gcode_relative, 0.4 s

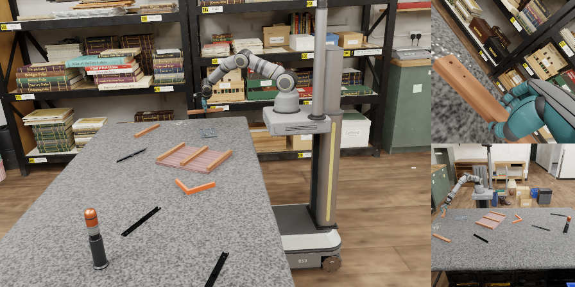R 509 -367 98, -1 0 -100, 13 -99 0, 21, tips 12 23 104, 18 56 105, 3 56 105. Base. Camera 440 1897 743, 1 -93 -36, -100 2 -6

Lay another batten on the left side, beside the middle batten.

G91 G1 X-5.0 Y41.3 Z-1.7 A-0.1 B-0.1 C16.2 S6.0
